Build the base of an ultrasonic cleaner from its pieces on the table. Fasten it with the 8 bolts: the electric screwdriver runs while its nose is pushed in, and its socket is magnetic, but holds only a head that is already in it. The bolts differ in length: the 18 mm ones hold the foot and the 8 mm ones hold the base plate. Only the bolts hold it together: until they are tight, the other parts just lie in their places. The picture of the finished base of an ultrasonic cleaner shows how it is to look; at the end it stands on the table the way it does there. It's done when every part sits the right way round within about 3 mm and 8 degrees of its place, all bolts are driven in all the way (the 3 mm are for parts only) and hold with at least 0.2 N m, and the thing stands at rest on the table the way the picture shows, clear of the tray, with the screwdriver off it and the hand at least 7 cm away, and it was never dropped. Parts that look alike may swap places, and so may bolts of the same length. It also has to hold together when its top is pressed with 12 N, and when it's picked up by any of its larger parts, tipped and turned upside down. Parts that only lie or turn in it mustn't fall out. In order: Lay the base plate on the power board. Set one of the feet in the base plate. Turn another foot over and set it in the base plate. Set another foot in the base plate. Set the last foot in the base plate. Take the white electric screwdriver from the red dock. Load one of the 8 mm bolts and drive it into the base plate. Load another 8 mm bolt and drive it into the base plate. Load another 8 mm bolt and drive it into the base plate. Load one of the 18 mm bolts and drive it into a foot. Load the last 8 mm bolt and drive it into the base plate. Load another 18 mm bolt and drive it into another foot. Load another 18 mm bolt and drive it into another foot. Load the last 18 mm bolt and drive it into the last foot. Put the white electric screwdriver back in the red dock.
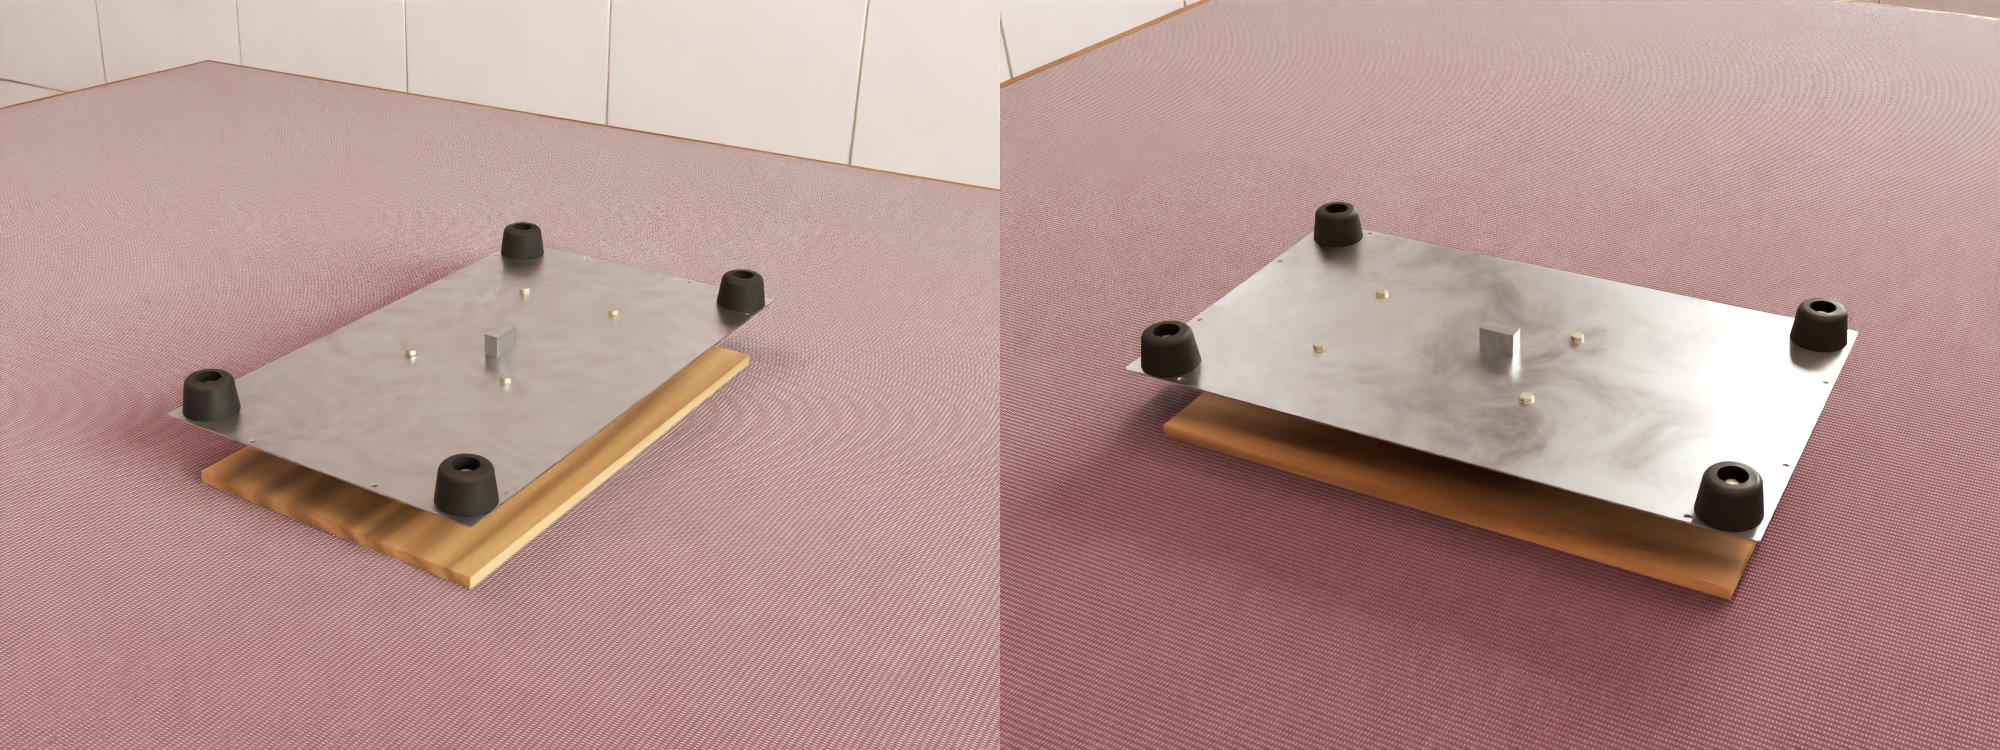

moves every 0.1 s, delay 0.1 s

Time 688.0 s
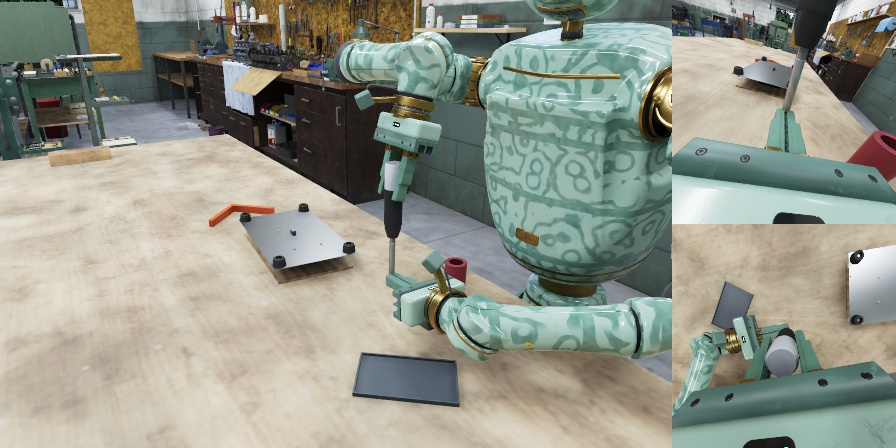C522 R525566445476596487452500588031e514518521 L526605447452511587588498548002e624590392

R500498501
hold
hold
hold
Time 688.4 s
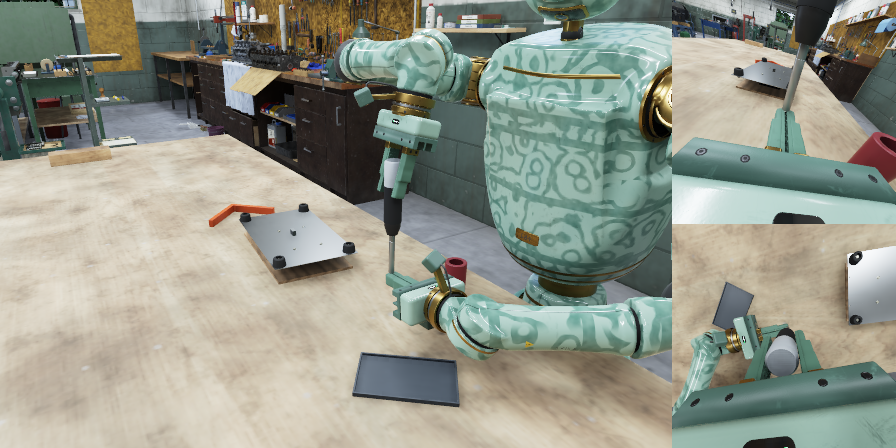C522 R525565445476596487453500588031e514517521 L526605447452510587588498548002e624590393

hold
hold
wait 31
L501498501501500500514
L501498501501500500511
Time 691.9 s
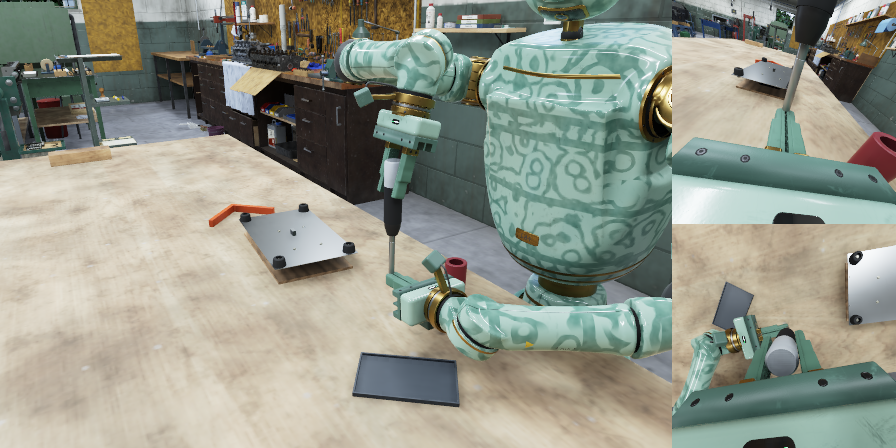C522 R525565445476596487453500588031e514517521 L526605447452510587588498548004e624590393

R501500500
hold
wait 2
L501500500
L501500499
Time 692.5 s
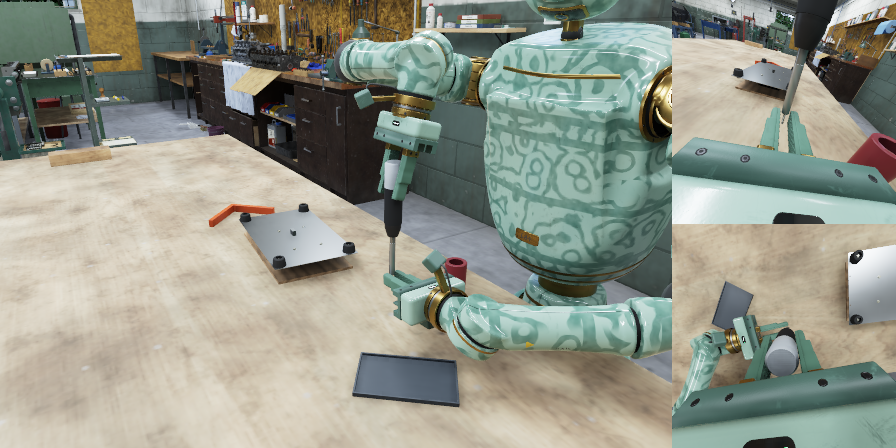C522 R525566445476596487453500588031e514518521 L526604447452509587588498548013e624590393

R500497500 L503499496499500501500
R500495500 L506498491497500501500
R501492500 L510497484493501502500
R501488500e501497499 L514496475486503504500
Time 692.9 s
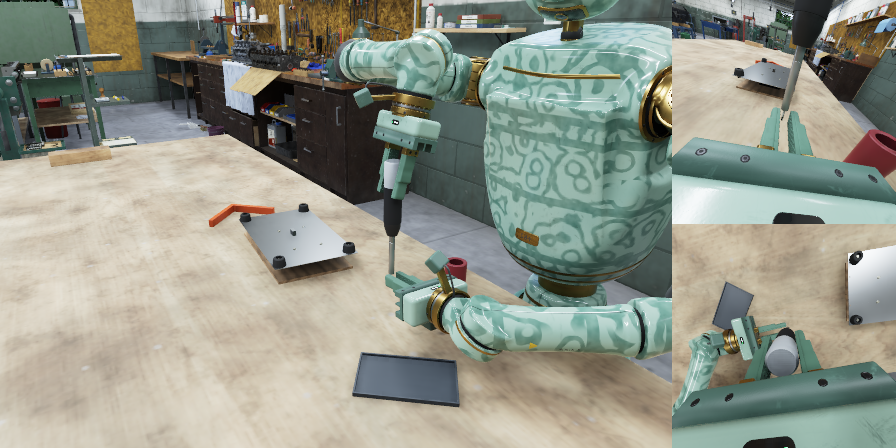C522 R525565445476596487453500588031e514517521 L527604445452511587588499548013e625590391

R500486503 L518497468477505507500
R497485508 L520497462468508509500
R493486516 L520497458463511511500
R489489526 L520498456461515510500e507469476
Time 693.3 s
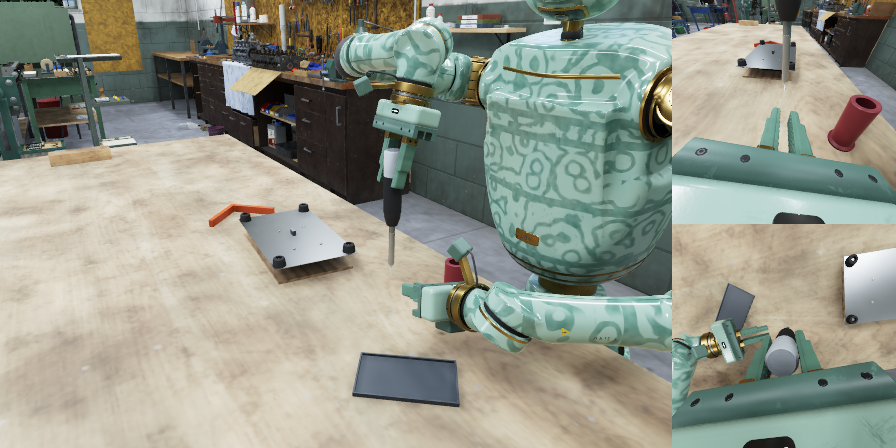C522 R524560446476596487453500588031e514515522 L534603432456533583590522539013e630581381

R485493535 L521498456460518509500
R481496544 L521496456460521507500
R479498549 L522494455462524505500
R479498551 L522494455463527502500
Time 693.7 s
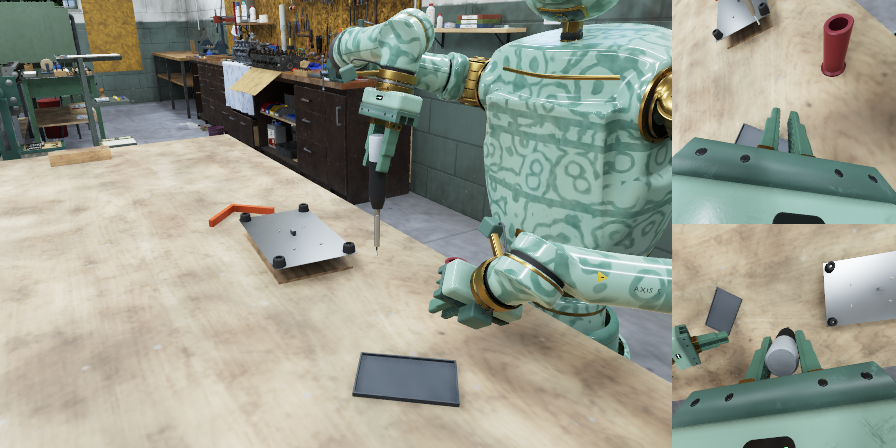C522 R518557460476596487452500588031e511514537 L542602413467570563589546496013e632567372

R479498550e498510552 L522494454464529499500
R480499550 L523493452466530497500
R480500551 L522491454469530495500
R479500551 L519492460473527493500
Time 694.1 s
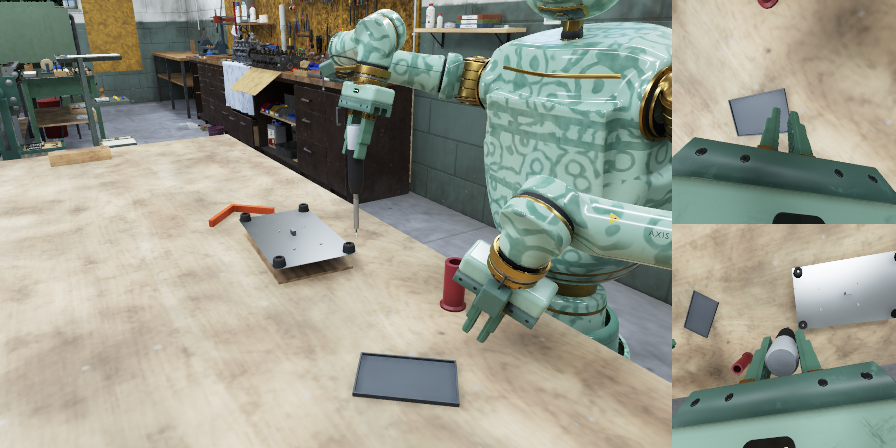C522 R509557481476596487452500588031e510518559 L551600393484594530575531441013e631556368

R478499551 L514493468479522493500
R478500550 L510495478486516494500
R479499550 L506497487491510495500
R479498551
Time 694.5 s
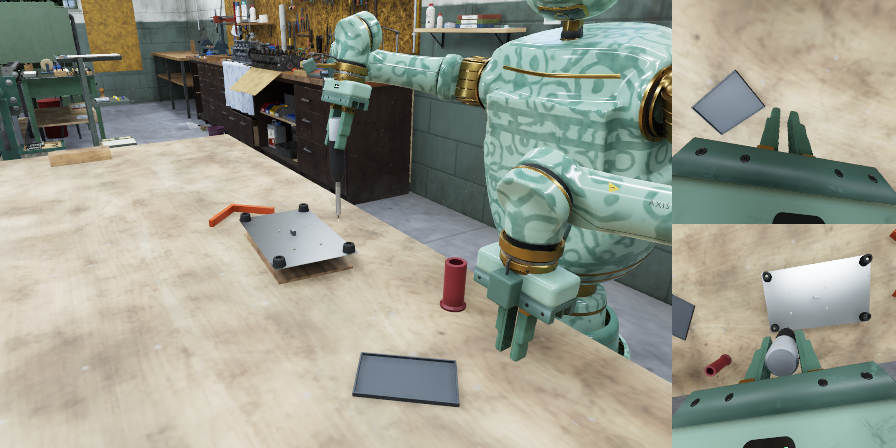C522 R501558502476596487452500588031e516522580 L557597379498600503552504415013e629551367

R480498551
R480498551
R479497551
R477498550
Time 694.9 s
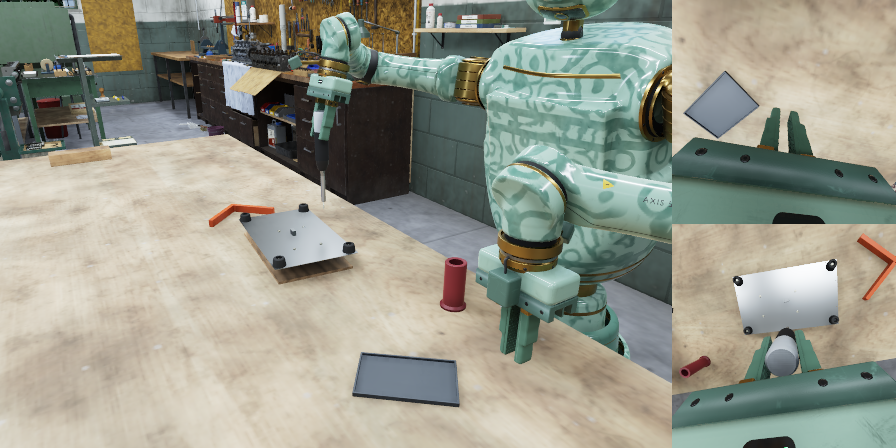C522 R492557523476596487452500588031e526526597 L557596378500600499549499413013e628550367

R477499548
R479501545
R483503539
R488506529
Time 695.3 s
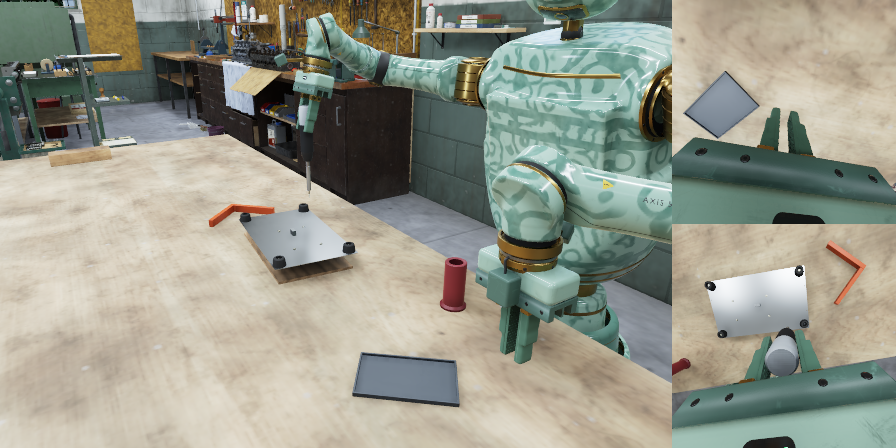C522 R483557544476596487452500588031e535528607 L557596378500600499549499413013e628550367

R493509519
R497510510
R500508504
R501506501
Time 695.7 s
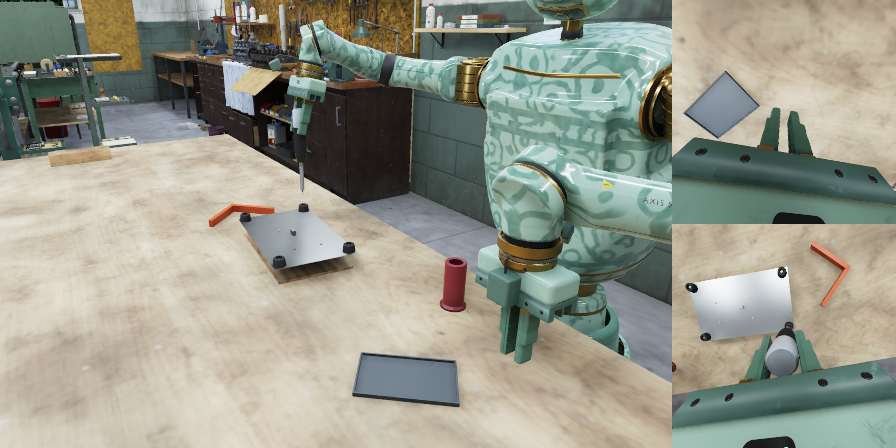C522 R479561553476596487453500588031e540529610 L557596378500600499549499413013e628550367

R501503500
R501502500
hold
hold
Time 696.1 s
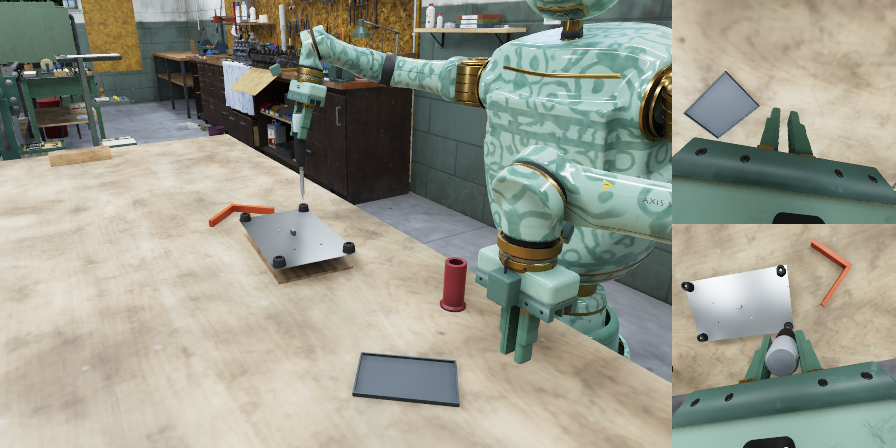C522 R479563553476596487452500588031e540530611 L557596378500600499549499413013e628550367

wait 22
R501499500
R501501501
R501502501
R501503500
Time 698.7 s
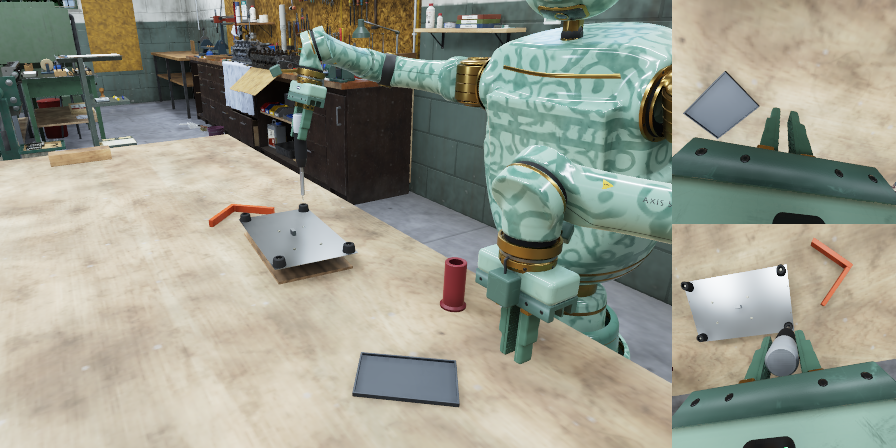C522 R479564553476596487453500588031e540530611 L557596378500600499549499413013e628550367

R501503500
R502503500
R502503500
R501503500
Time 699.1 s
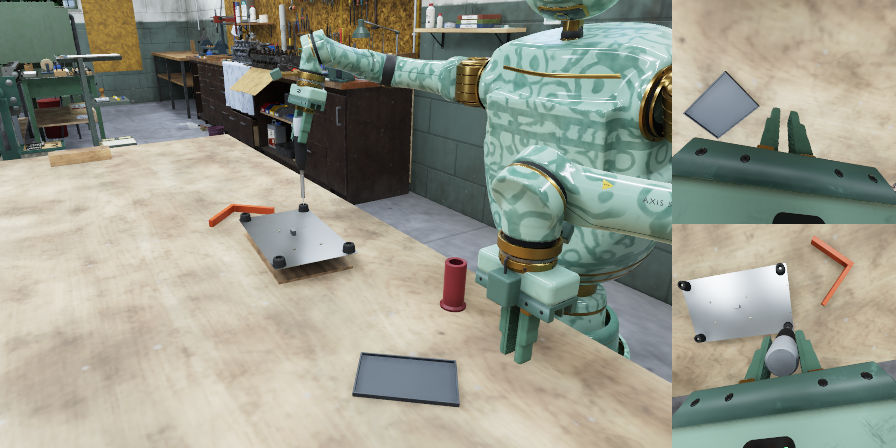C522 R479566553476596487453500588031e541530611 L557596378500600499549499413013e628550367

R500503501
R500502501
R501501500
R501500500
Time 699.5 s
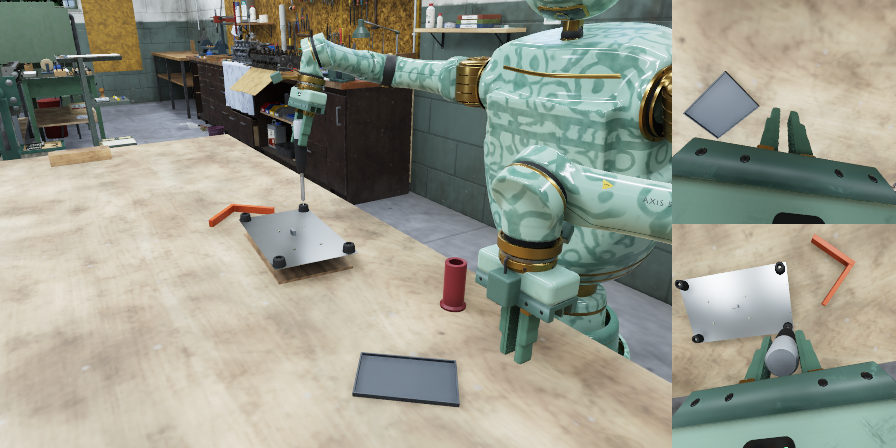C522 R479568553476596487453500588031e541530612 L557596378500600499549499413013e628550367

hold
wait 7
R501499500
R501500500
R501501500
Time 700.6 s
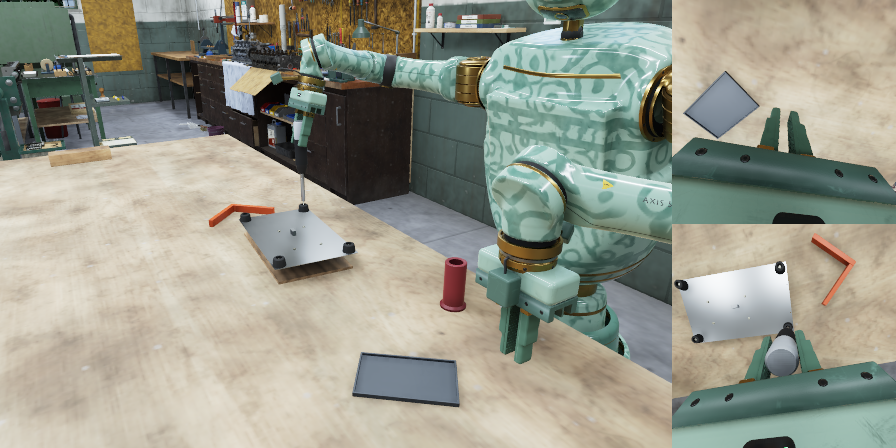C522 R479568553476596487453500588031e541530612 L557596378500600499549499413013e628550367

R501502500
R502502500
R501502500
R501501500
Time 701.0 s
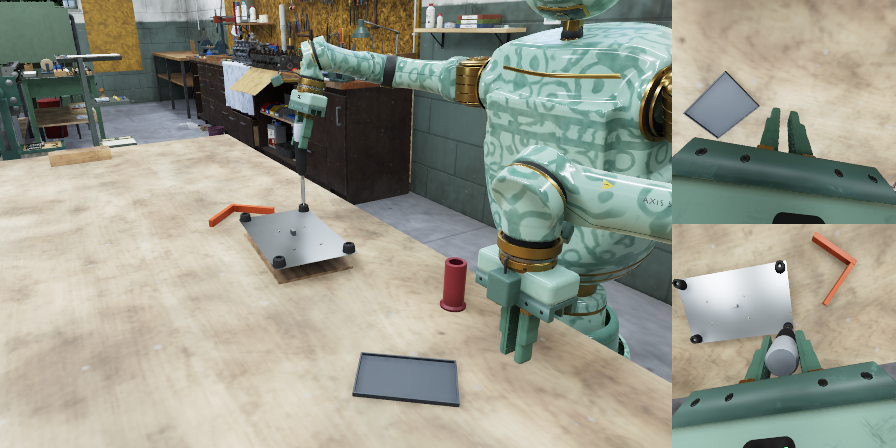C522 R480569553476596487453500588031e541530612 L557596378500600499549499413013e628550367

R501501500
R501501500
R501502501
R501503500
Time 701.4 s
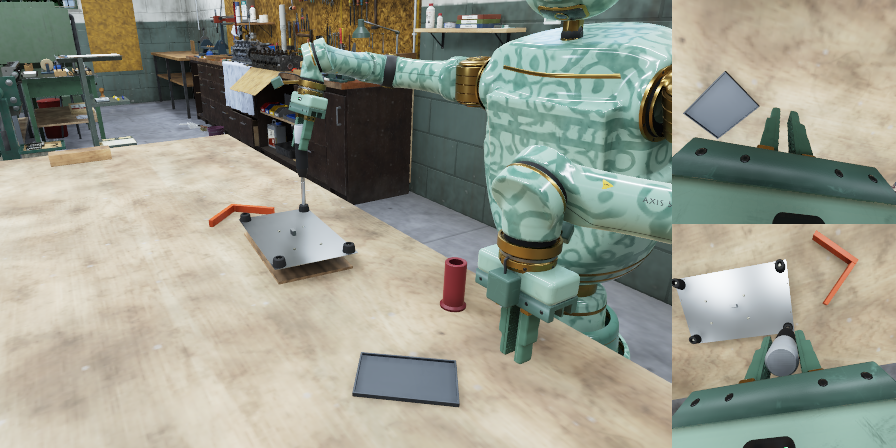C522 R480570553476596487453500588031e542530612 L557596378500600499549499413013e628550367

R500504500
R500504500
R500504500
hold
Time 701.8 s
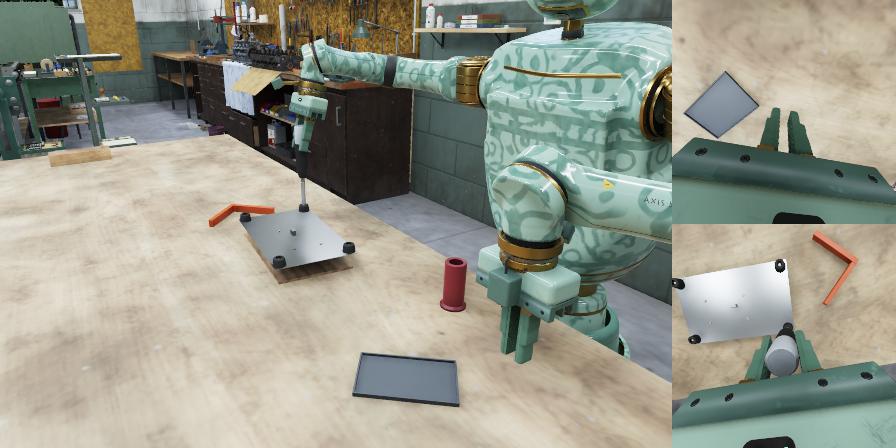C522 R480571553476596487453500588031e542530612 L557596378500600499549499413013e628550367

R500504501
hold
hold
hold
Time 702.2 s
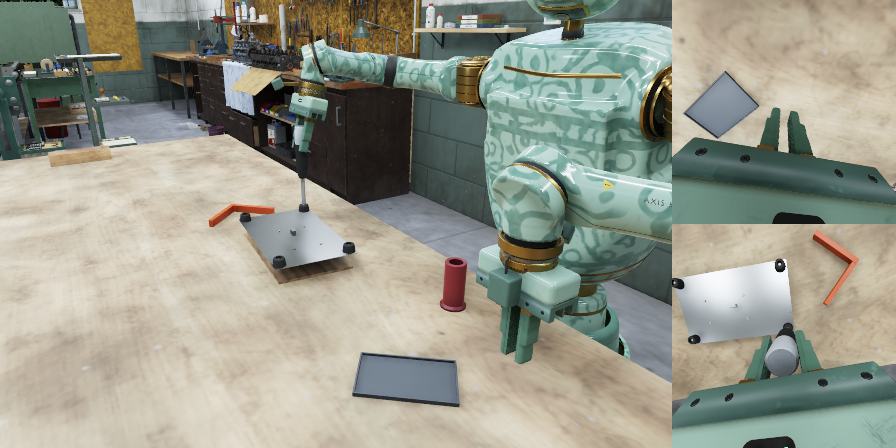C522 R480571553476596487452500588031e542531612 L557596378500600499549499413013e628550367

hold
hold
R500504500
hold
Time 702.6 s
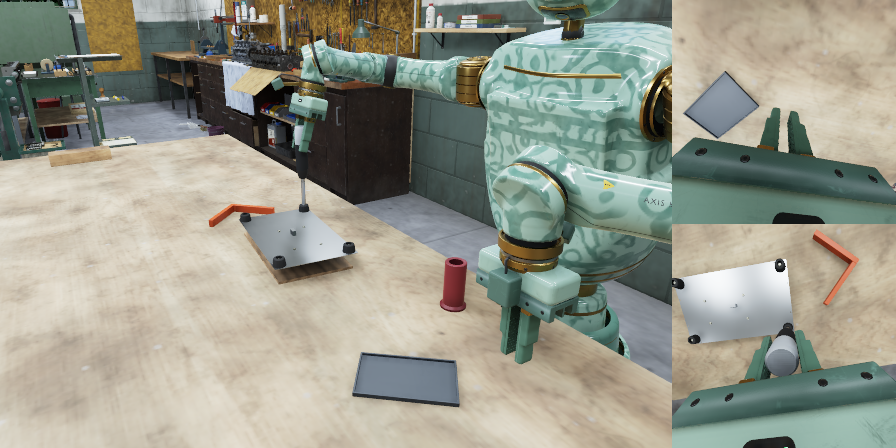C522 R480571553476596487452500588031e542531612 L557596378500600499549499413013e628550367

hold
hold
R500503501
hold
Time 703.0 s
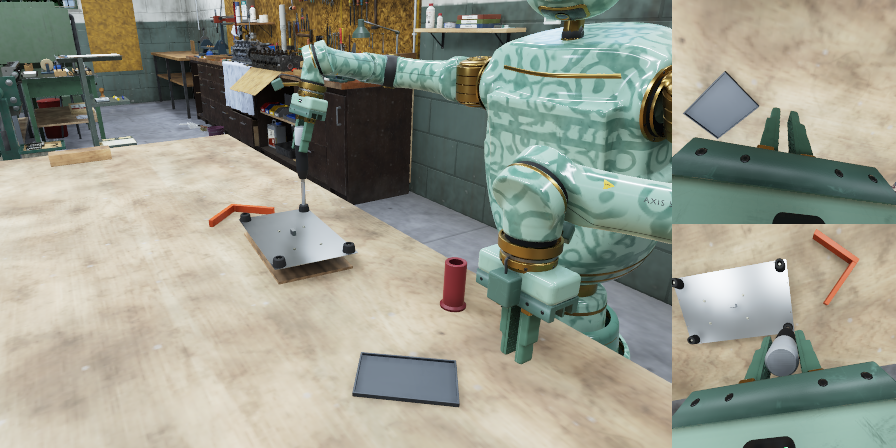C522 R480571553476596487453500588031e542531612 L557596378500600499549499413013e628550367

hold
hold
hold
hold
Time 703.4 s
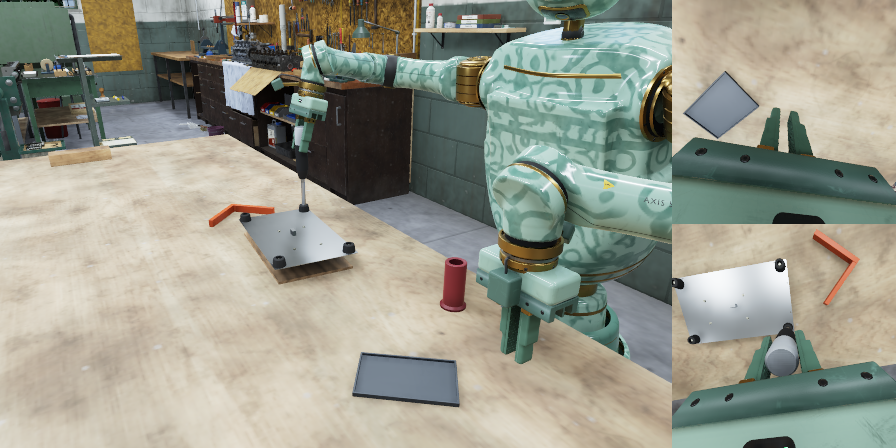C522 R480571553476596487452500588031e542531612 L557596378500600499549499413013e628550367

hold
hold
hold
hold
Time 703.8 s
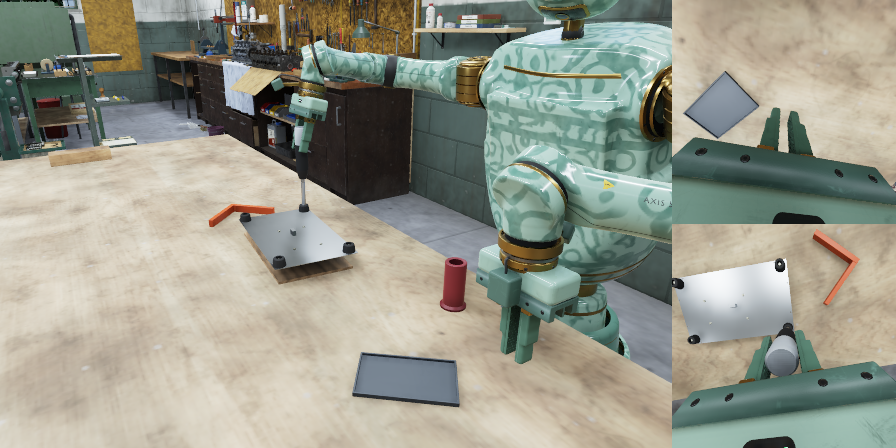C522 R480571553476596487452500588031e542531612 L557596378500600499549499413013e628550367

hold
hold
hold
R501503501
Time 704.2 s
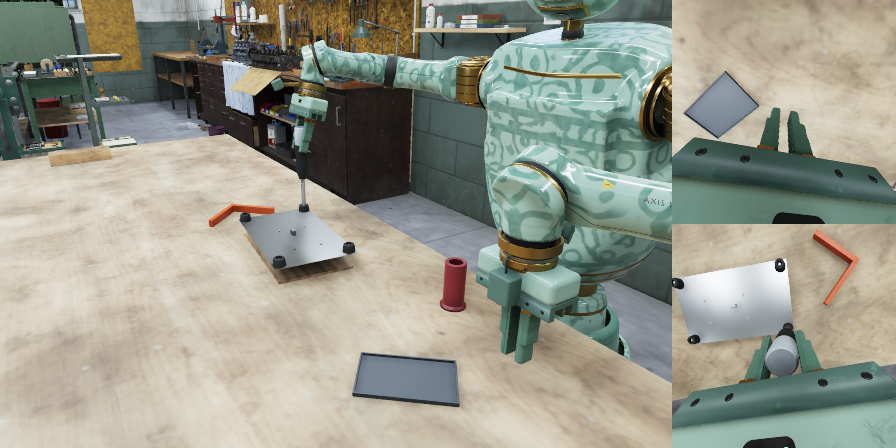C522 R480572553476596487452500588031e542531612 L557596378500600499549499413013e628550367

hold
R500504501
hold
hold
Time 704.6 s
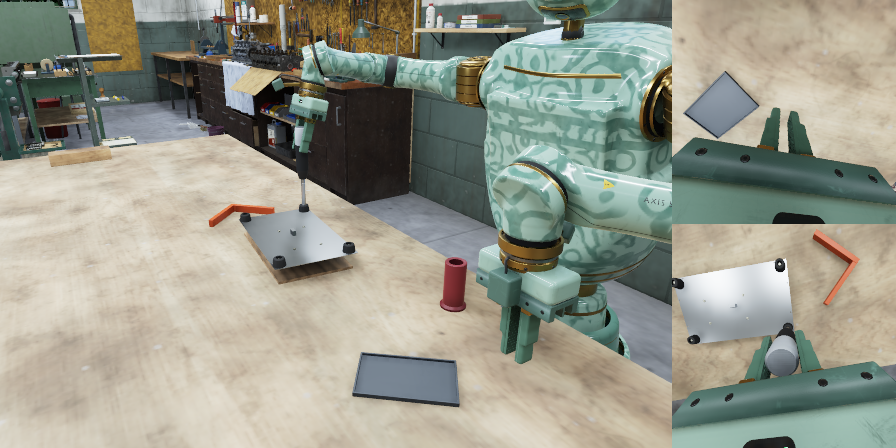C522 R480572553475596487452500588031e542531612 L557596378500600499549499413013e628550367

R501503500
hold
hold
R500503501
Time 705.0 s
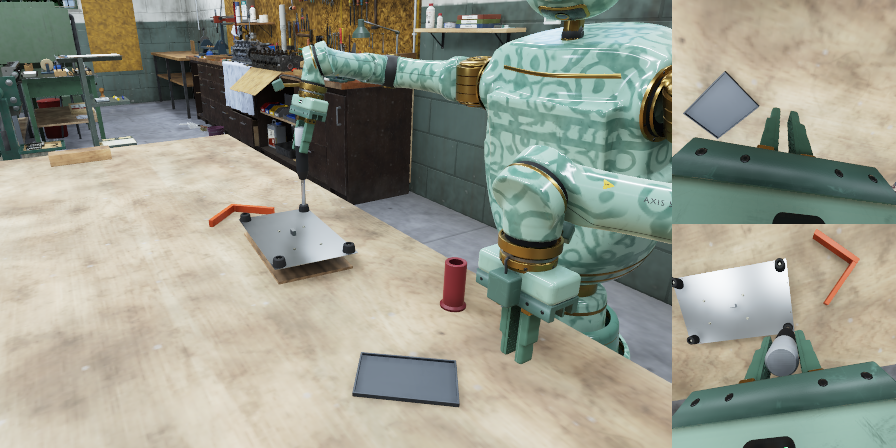C522 R480572553475596487453500588031e542531612 L557596378500600499549499413013e628550367

R500504501
hold
hold
hold
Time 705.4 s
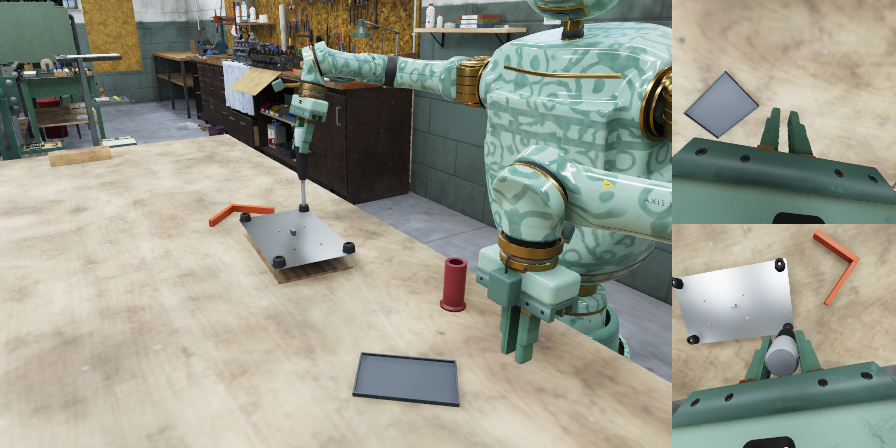C522 R480572553475596487452500588031e542531612 L557596378500600499549499413013e628550367

R500504500
hold
hold
hold
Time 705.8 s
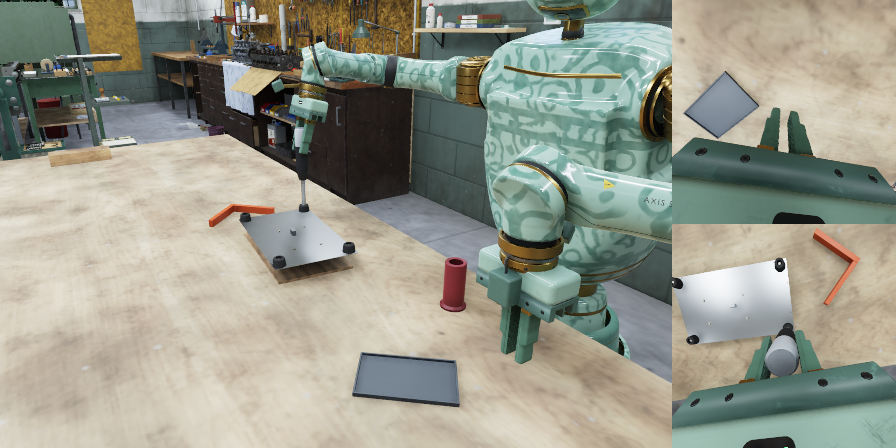C522 R480572553476596487452500588031e542531612 L557596378500600499549499413013e628550367

hold
R501504501
hold
hold
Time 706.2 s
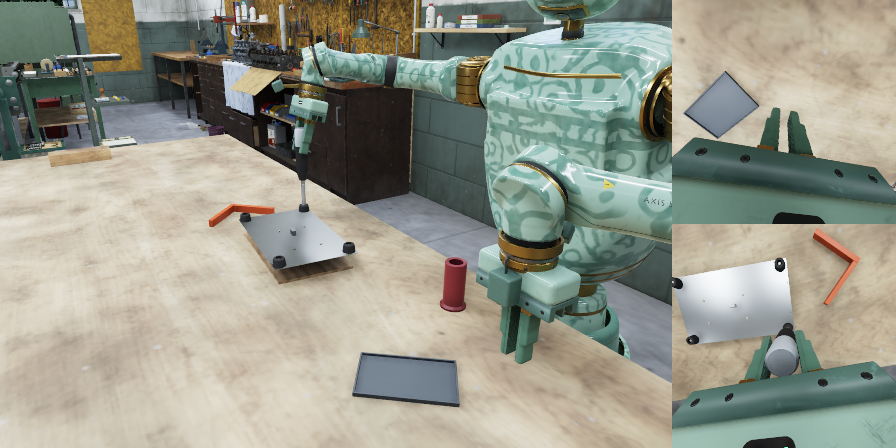C522 R480572553475596487452500588031e542531612 L557596378500600499549499413013e628550367

R500504500
hold
hold
hold
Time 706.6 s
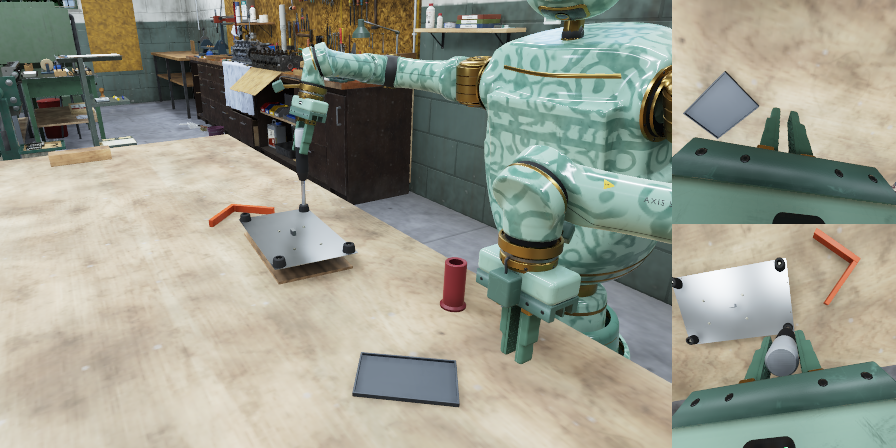C522 R480573553475596487452500588031e542531612 L557596378500600499549499413013e628550367

hold
R500504500
hold
R500504501
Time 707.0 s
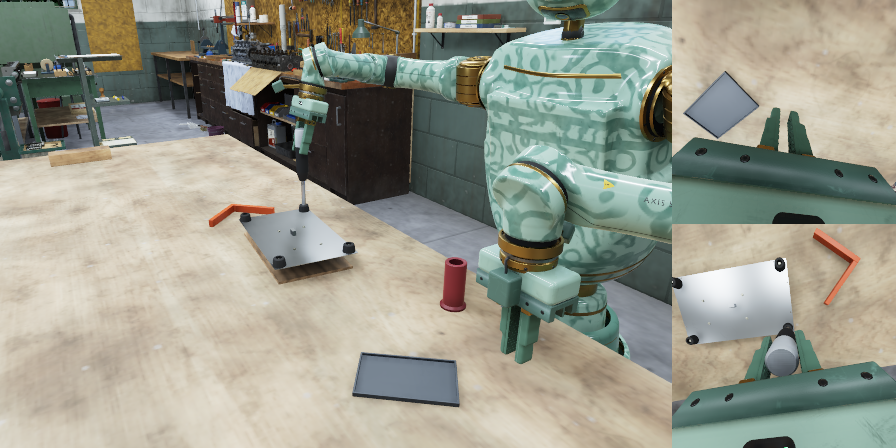C522 R480573553475596487452500588031e542531612 L557596378500600499549499413013e628550367

R500504501
hold
hold
hold
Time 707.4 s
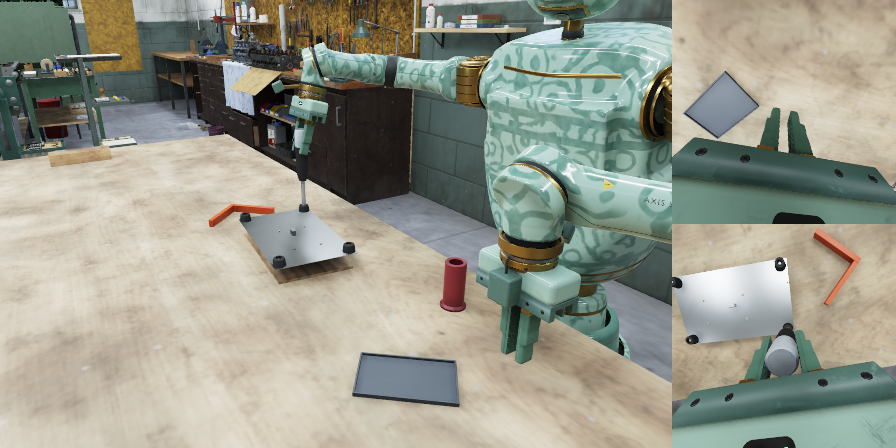C522 R480573553476596487452500588031e542531612 L557596378500600499549499413013e628550367

hold
hold
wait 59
R500502500
R500487500
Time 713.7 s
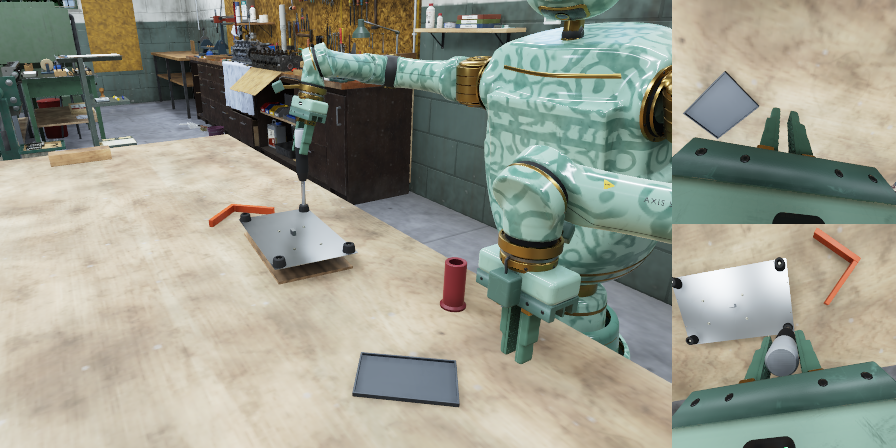C522 R480573553476596487453500588031e542531612 L557596378500600499549499413013e628550367

R500468500
R502468496 L501499500
R507482490
R513493482
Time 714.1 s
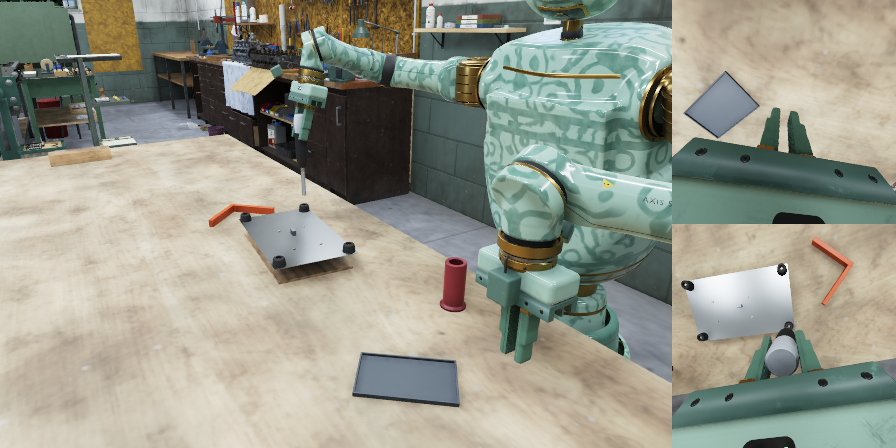C522 R480563552476596487453500588031e540530611 L557596378500600499549499413013e628550367

R519495475
R525495467
R529495462
R531494459
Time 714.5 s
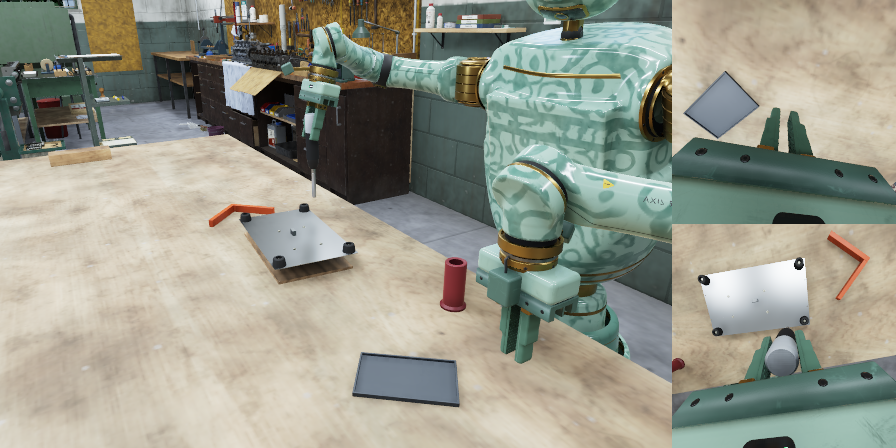C522 R489562540476596487453500588031e537530608 L557596378500600499549499413013e628550367

R532494458
R531493459
R531492459e476488471
R530492459
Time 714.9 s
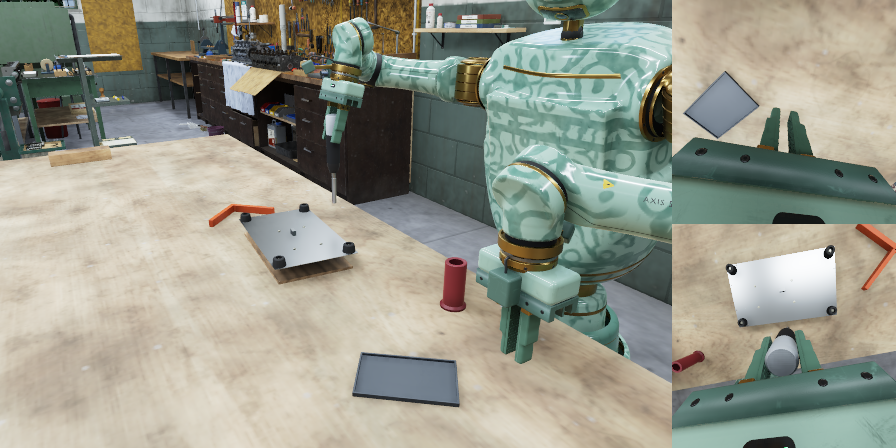C522 R501559523476596487453500588031e528528599 L557596378500600499549499413013e628550367

R530493460
R530494460
R531494460
R531494458
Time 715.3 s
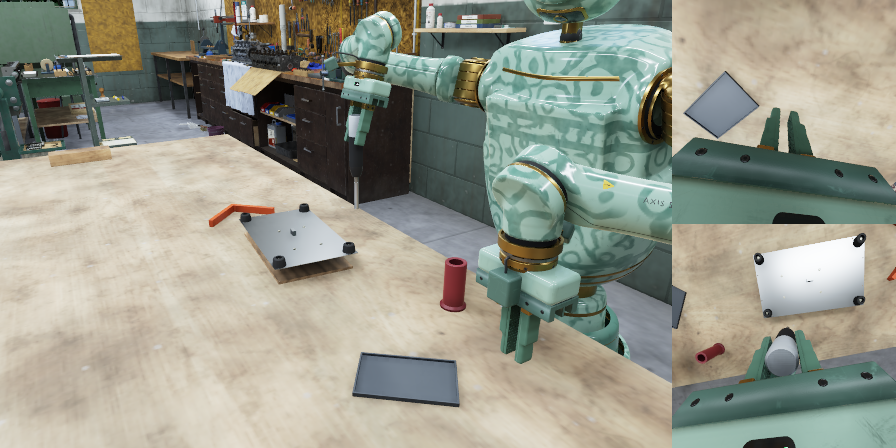C522 R514557505476596488453500588031e518522585 L557596378500600499549499413013e628551366

R531494457
R531494458
R531494460e495483448
R532493461
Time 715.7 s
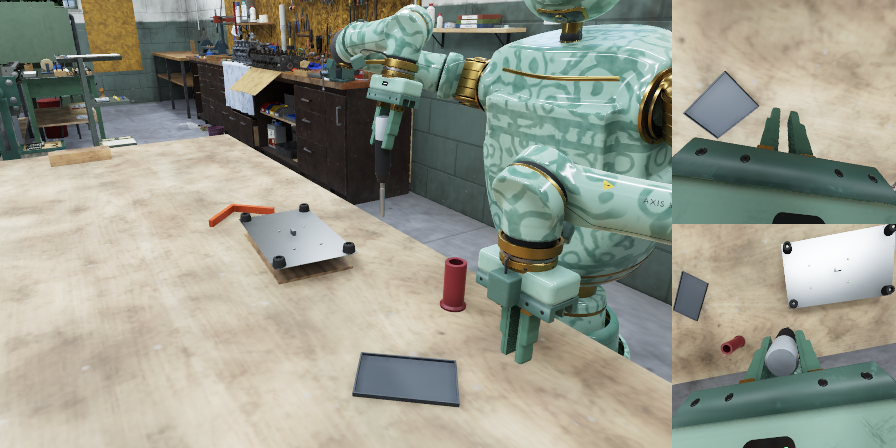C522 R526555488476596488453499588031e512512564 L557596378500600499549499413013e628551366

R532492460
R531493459
R531494458e511487448
R531494457
